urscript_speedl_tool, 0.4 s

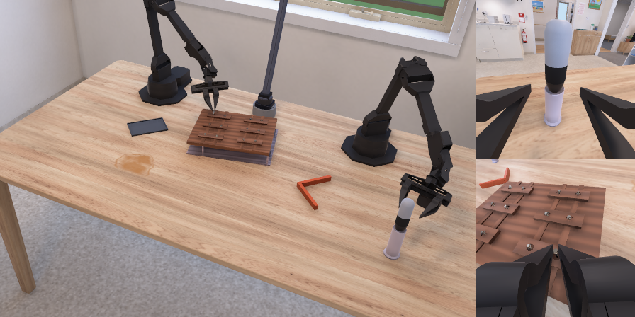R -57 994 1695, 19 67 -72, -98 7 -19, 6. L 545 943 1066, -63 29 -72, -75 0 66, 62. Camera 1085, 2 59 81, 100 -4 0

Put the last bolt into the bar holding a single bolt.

speedl(in_tool([-0.006, -0.001, 0.004, 0.01, 0.00, 0.00]), a=5) # right
rq_move(255) # right
speedl(in_tool([0.000, 0.000, 0.000, 0.00, 0.00, 0.00]), a=5) # left
rq_move(14) # left
